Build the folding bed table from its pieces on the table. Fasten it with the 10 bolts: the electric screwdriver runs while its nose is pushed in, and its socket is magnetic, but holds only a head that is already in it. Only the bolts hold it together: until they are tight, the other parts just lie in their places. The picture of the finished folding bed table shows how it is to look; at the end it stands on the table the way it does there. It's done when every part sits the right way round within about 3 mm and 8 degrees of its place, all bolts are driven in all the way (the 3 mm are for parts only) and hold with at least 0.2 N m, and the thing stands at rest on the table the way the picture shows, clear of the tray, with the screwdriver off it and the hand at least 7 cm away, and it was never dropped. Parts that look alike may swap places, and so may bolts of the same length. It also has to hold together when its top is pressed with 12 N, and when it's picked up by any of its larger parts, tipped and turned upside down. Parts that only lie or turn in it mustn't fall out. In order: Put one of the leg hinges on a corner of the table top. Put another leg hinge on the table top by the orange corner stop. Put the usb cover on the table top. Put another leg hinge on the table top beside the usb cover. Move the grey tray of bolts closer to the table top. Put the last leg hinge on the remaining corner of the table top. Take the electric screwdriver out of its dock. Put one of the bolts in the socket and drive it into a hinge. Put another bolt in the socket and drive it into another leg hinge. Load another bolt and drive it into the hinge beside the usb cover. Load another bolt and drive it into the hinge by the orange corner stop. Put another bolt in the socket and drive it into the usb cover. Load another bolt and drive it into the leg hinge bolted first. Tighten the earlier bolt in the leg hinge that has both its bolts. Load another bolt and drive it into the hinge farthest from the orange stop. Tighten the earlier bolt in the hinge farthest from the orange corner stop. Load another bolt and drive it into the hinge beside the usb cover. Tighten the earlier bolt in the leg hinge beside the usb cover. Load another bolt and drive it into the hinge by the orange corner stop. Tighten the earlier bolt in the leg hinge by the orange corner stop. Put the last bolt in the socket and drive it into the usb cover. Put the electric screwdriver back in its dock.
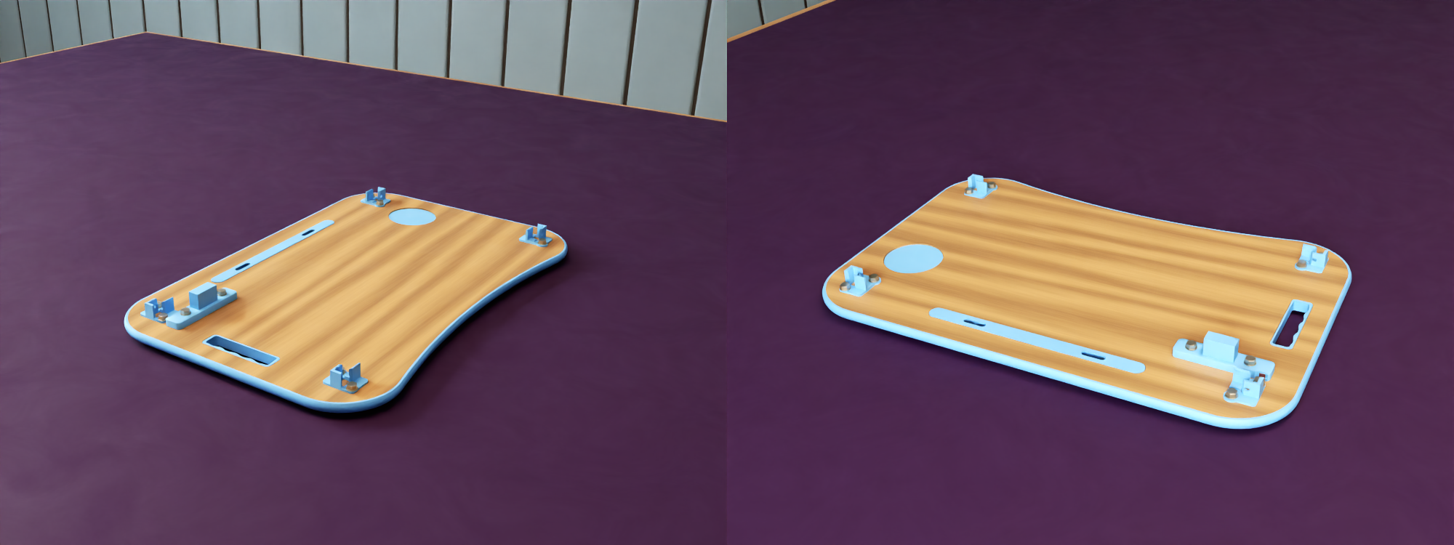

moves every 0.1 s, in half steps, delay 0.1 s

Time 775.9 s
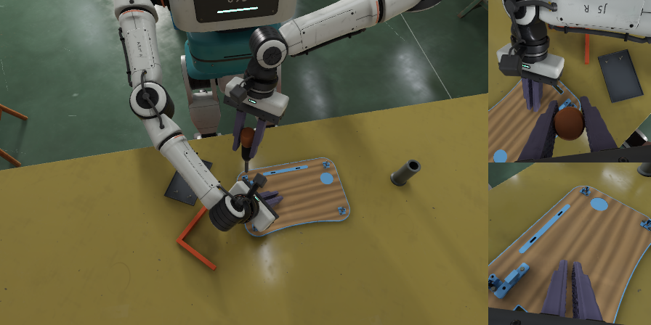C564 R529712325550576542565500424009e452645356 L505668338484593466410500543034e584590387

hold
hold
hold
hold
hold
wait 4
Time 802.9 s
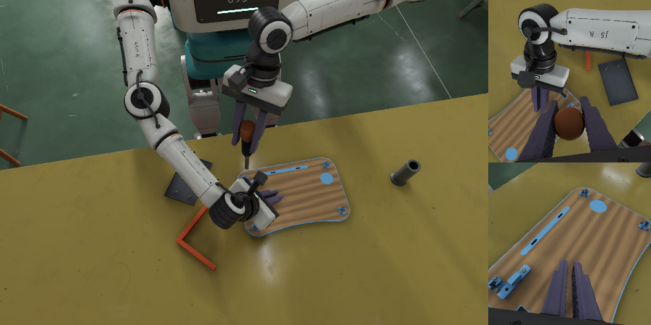C564 R528709325549577541564500423008e449643355 L505654336484593466410500543034e583586389

R450476502501510520500 L506474508e504484512
R426486503499518528500
R410494506499522534500e424454491
R402500506497524538500
R400500506496526540500 L500496500
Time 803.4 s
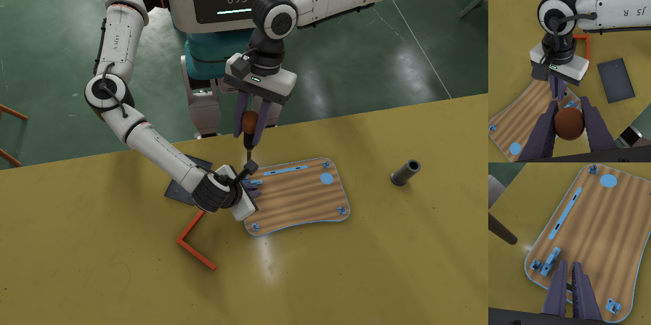C564 R510705326535588534550513414008e432634352 L506649337484593466410500543034e584584392

R398500504495526538500
R398500504493526536500
R398498504491528536500 L500500500
R398498506489528536500
R396498506487528536500
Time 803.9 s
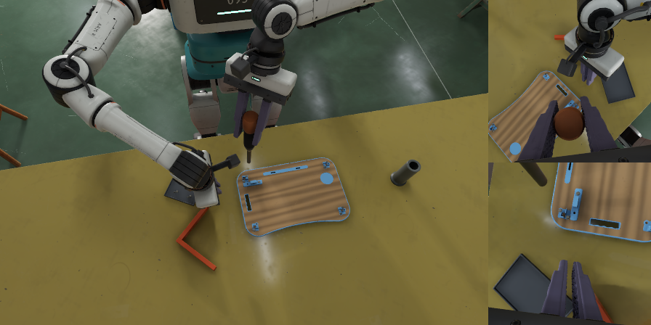C564 R483704328510597520520518404008e416623354 L506649337484593466410500543034e584584392

R398498506485528533500
R402500504485528531500
R410504502485526527500
R430510503485522521500
R450518504489514516500e490492506
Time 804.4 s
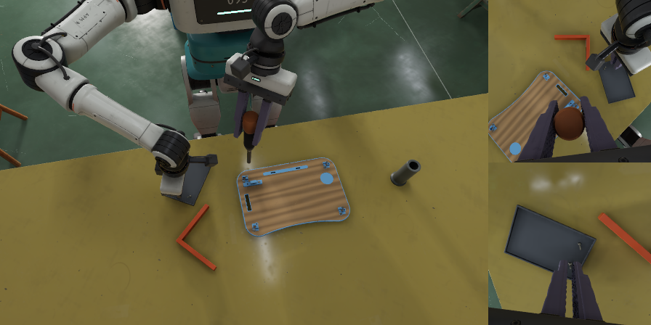C564 R456705329486599506490505401008e404616358 L506649337484593466410500543034e584584392

R472524501496508510500
R488526500
R496522502500500502500
R500514500
hold
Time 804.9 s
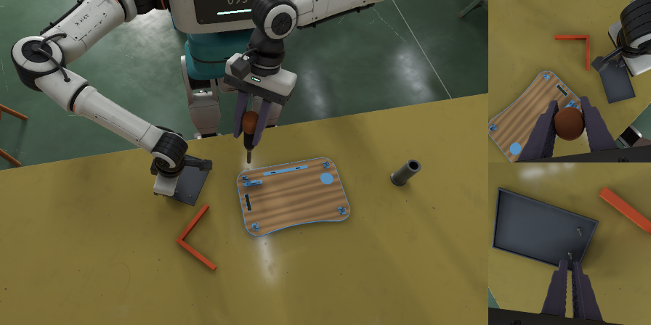C564 R451711329480598504485501401008e403616359 L506649337484593466410500543034e584584392

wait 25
R500500500500500500503
R500502500500496500503
R500502500500490498503
R498504500500480496503
R498506498500472496495
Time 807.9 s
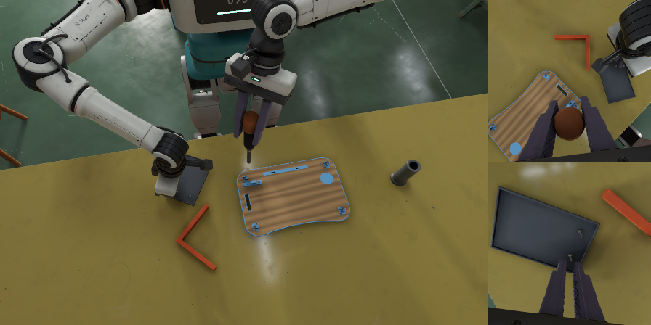C564 R451711329480598503489501401011e403617359 L506649337484593466410500543034e584584392

R498508498500470496500
R498508498500470496500
R498508498498476498500
R500508500498488498500
R502508500500494498500
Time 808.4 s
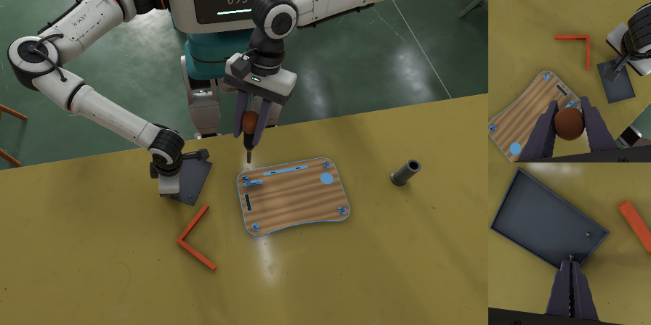C564 R451713329483599498515500401003e400618360 L506649337484593466410500543034e584584392

R504506500
R510506500
R514506503
R514506505
R514500503
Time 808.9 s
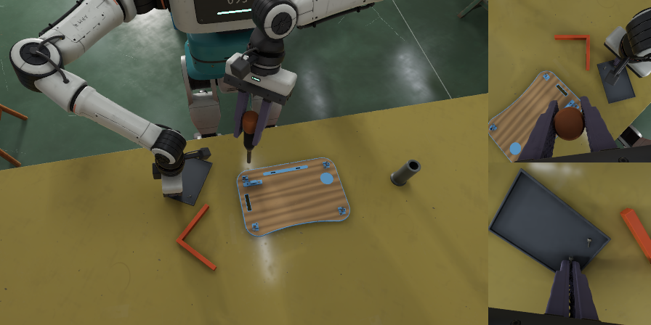C564 R452715329484599497517500402003e401619360 L506649337484593466410500543034e584584392

R514498503
R514498503500500500506
R508496502500502498500
R502492502500500494500
R498488502502500488500
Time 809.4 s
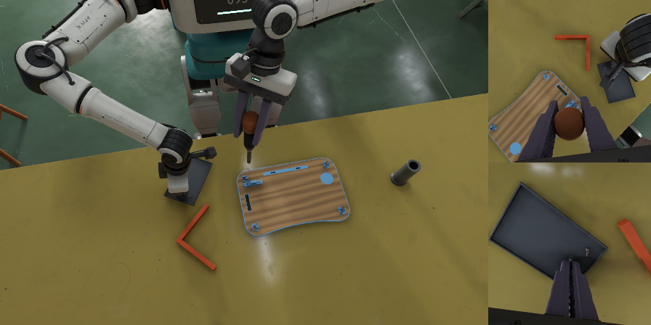C564 R456715330484599498517500401008e403619359 L506649337484593466410500543034e584584392

R498486500503500484500
R498488500502500488500
hold
hold
hold
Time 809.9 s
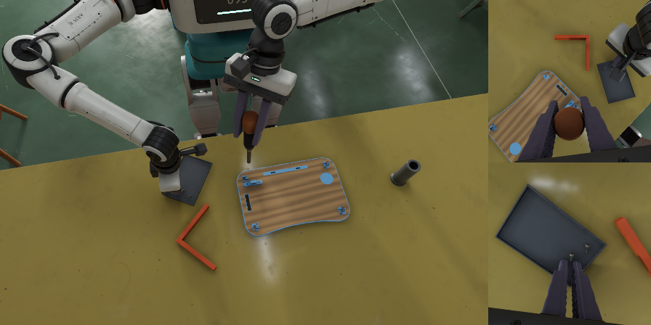C564 R455712330494600499517500401008e397618362 L506649337484593466410500543034e584584392

R500500500
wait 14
R500502500500498500500
R502508500500494500500
R502516500500490500500
R500516502500492500500
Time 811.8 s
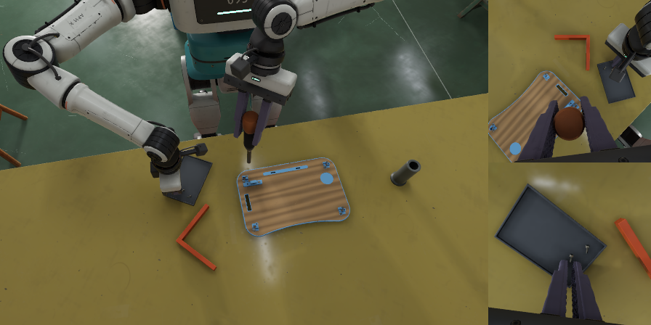C564 R456713330494600499519500402008e397619362 L506649337484593466410500543034e584584392

R498510502
R500506500
R500504500
R500502500
hold
